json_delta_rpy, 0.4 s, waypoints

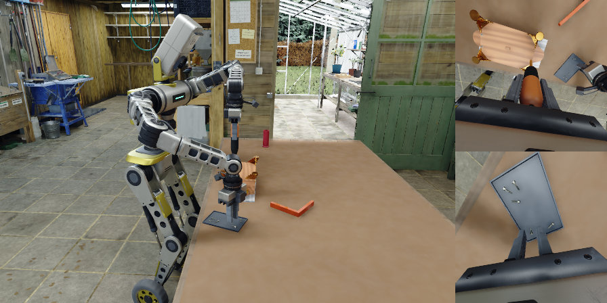R 504 -340 41, 0 1 -100, 29 96 1, 22. L 423 -96 278, 0 0 -100, 29 -96 1, 34. Base. Camera 850 -1301 646, -34 88 -32, 93 36 0

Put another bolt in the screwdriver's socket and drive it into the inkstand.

{"right": {"position": {"x": -0.1, "y": 0.0, "z": 0.1}}, "left": {"position": {"x": -0.4, "y": 0.0, "z": -1.8}, "grip": 0.22}}
